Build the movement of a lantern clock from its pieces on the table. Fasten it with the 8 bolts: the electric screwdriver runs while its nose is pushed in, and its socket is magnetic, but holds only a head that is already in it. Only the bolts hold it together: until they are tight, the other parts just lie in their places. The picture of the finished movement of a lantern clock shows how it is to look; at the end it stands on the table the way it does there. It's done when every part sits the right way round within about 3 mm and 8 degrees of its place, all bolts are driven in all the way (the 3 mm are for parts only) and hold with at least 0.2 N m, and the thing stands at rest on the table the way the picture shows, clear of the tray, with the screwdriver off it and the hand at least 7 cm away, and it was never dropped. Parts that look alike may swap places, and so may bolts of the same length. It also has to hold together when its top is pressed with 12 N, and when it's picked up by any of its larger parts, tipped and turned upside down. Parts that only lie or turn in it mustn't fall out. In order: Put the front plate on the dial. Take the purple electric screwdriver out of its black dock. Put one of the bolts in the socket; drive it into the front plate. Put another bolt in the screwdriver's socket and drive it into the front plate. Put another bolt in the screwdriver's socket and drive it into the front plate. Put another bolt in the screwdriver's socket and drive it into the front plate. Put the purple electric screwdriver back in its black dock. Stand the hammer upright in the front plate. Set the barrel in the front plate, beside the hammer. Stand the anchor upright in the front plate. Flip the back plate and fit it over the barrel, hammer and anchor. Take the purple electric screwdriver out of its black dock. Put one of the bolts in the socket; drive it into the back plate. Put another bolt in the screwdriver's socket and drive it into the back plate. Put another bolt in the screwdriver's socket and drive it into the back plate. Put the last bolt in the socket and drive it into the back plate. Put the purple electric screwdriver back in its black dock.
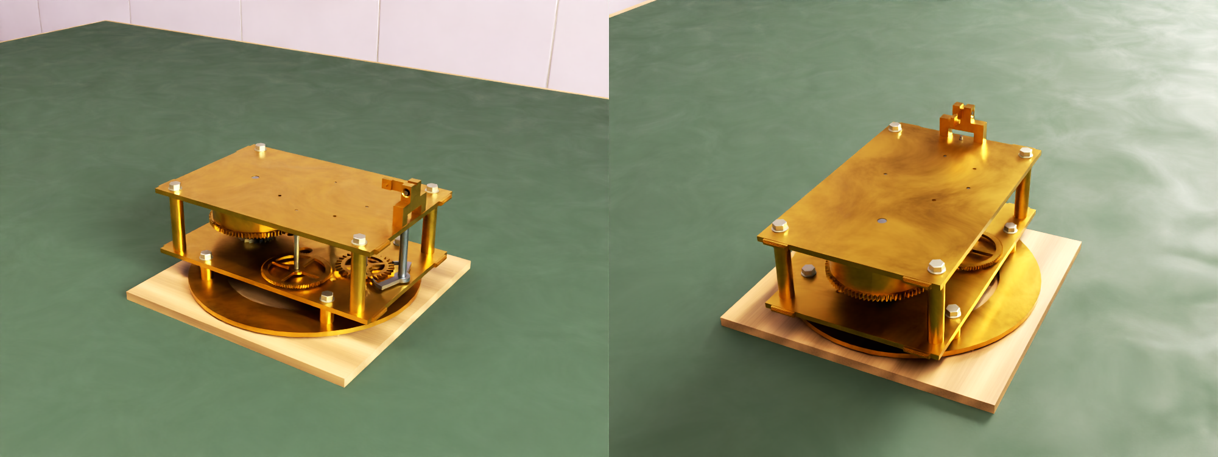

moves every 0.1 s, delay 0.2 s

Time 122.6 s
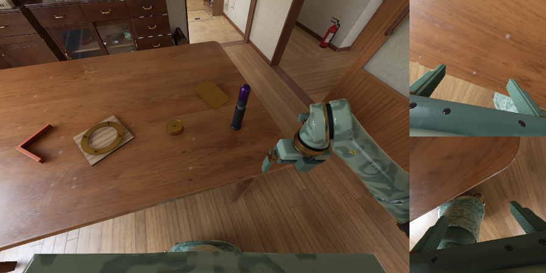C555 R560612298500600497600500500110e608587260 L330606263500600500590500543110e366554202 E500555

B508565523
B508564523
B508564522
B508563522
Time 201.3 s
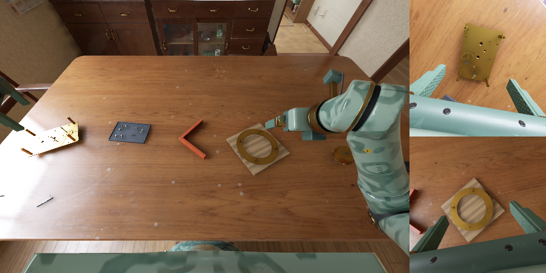C555 R560585325501580560600499500110e599594264 L354593339499600501459499591110e377515274 E500555

R500495504
R500499501
L500499499
hold
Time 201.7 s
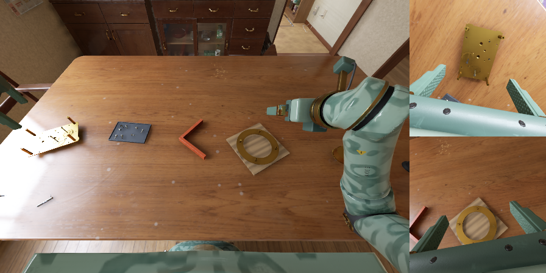C555 R560580329501573569600500499110e593598263 L354592339500600501459499591110e377515274 E500555

hold
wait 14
L498498499
L494496496500501501500
L488493492500502502500
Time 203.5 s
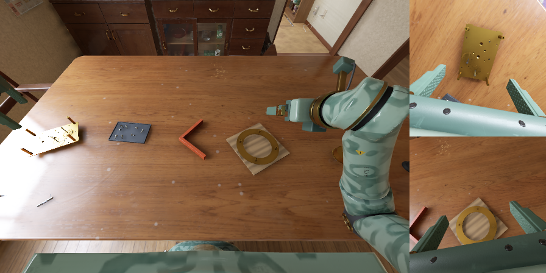C555 R560581329501573569600500499110e593598263 L354592339499600501459499591110e377515274 E500555

L482490488500503503500
L476487484500504504500
L472486479500505505500
L468486474500506506500
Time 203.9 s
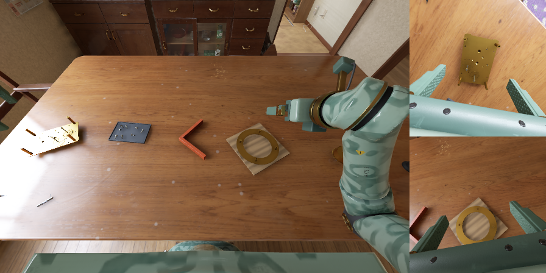C555 R560581329501573569600500499110e593598263 L346588335495600501463498593110e375514270 E500555

L466487470500507506500
L466489467499508506500
L467493465498510506500
L469498464497511505500
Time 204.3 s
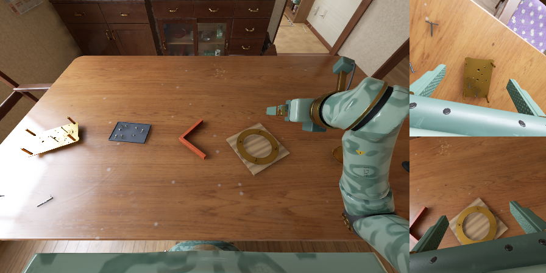C555 R560581329501573569600500499110e593598263 L334583325488599502471495596110e371513261 E500555

L472505466497512505500e487521469
L477510469497513505500
L483515474497513504500
L490520481497511502500
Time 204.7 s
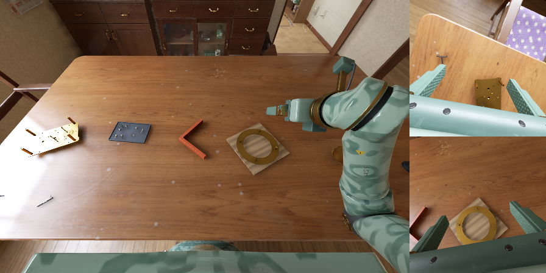C555 R560581329501573569600500499110e593598263 L321584310482598502488496599110e365519248 E500555

L497523489498507500500
L504525495499502498500e499533495
Re500500500 L510526501501496496500e501534500
L516526507501491494500e503531507
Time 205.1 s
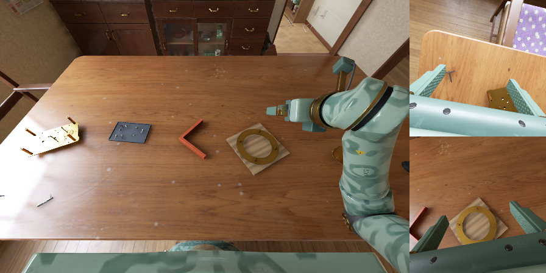C555 R560580329501573569600500499110e594597264 L318593303481598501502499600110e362535239 E500555

L521522513501488492500e504524513
L525520517501487491500
L527516522501487492500e506518520
L528510526500488493500e507511522
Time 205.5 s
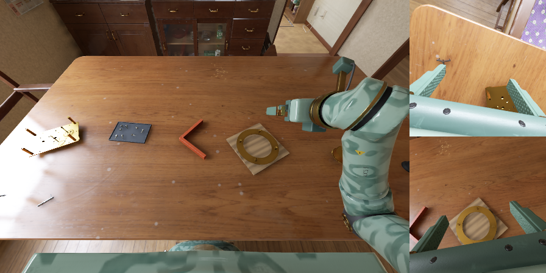C555 R560580329501573569600500499110e594597264 L327603308492600501486498599110e363547243 E500555

L528504528500490494500
L528500530500492495500e508506525
L526494530500493497500
L524490528500494499500e509498524
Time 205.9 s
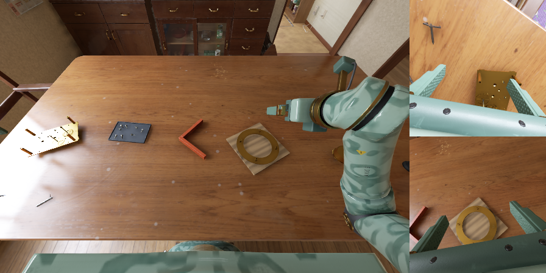C555 R560580329501573569600499499110e594597263 L338606320501600500471501596110e367551254 E500555

L522488527500495499500
L519486526500496500500e508493521
L517486523500496501500
L514485519501497501500
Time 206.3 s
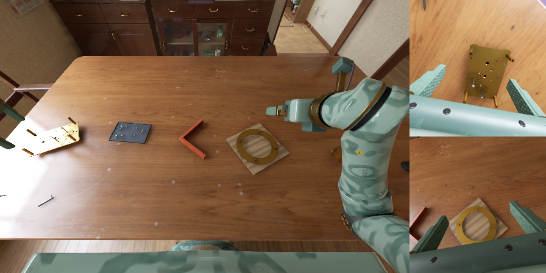C555 R560581329501573569600499499110e593598263 L347603331502600499464501593110e370552262 E500555

L511486515501497501500e505493512
L508488512
L506491509500499501500
L505494505500499501500
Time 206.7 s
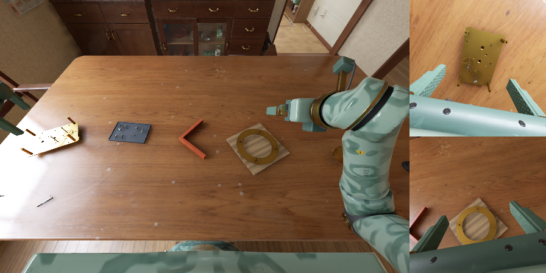C555 R560580329501573569600499499110e593598263 L352597338501600500459500591110e372549269 E500555

L502497502
hold
hold
hold
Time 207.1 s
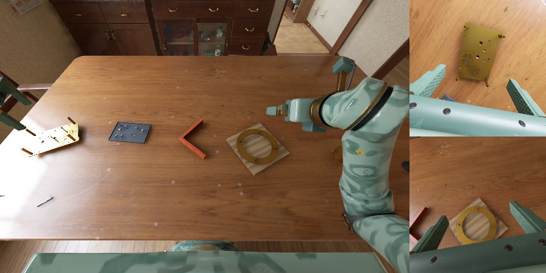C555 R560581329501573569600500499110e593598263 L354595340500600500458500591110e374547271 E500555

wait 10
R501498501501500499500
R503496503502499497500
R506494505504499495500
R508491507506499493500
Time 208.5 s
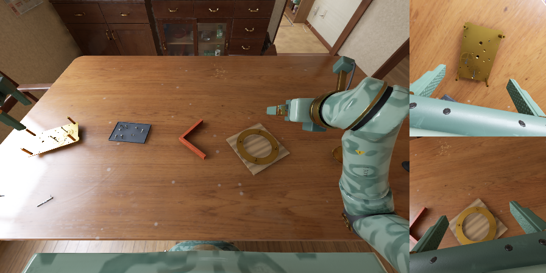C555 R560580329502572569600498499110e593598263 L354595340500600500458500591110e374547271 E500555

R510487510507498491500e504497501
R513483513509498489500
R515479514511498486500e506495502
R515475515513498484500
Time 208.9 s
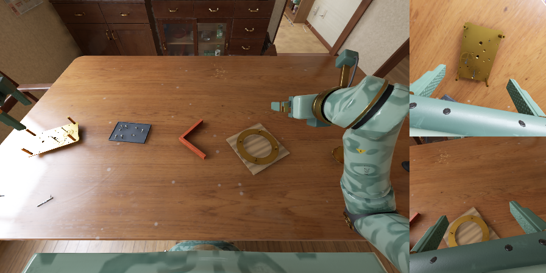C555 R564576333508565575599487501110e594597264 L354595340500600500458500591110e374548271 E500555

R516469516514498481500e507494504
R516464517515498479500
R516459516517497476500e508493503
R514455514518497474500
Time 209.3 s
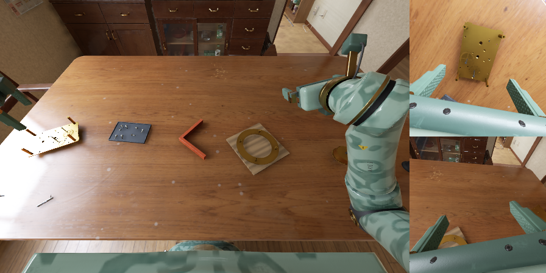C555 R571565340520547586593462499110e596595265 L354595340500600500458500591110e374547271 E500555

R511452513518498471500
R508454513517500466500
R504458513516502459500
R498464513515503452500
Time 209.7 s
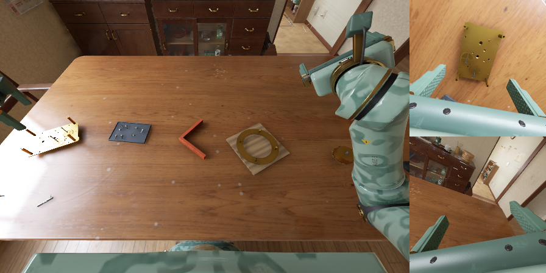C555 R577547347529514595571430489110e600592267 L354595340500600500458500591110e374547271 E500555

R488468511514504447500e513493495
R477473509513504443500
R465480506513503440500e513492496
R455489504513502439500
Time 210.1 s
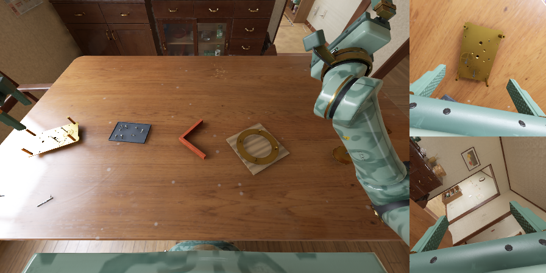C555 R574530353527468591498405468110e606587267 L354595341500600500458500591110e374547271 E500555

R450497500514499442500e514490495
R450500496514495448500e516487494
R451507492512491451500e517485494
R453517490510489453500
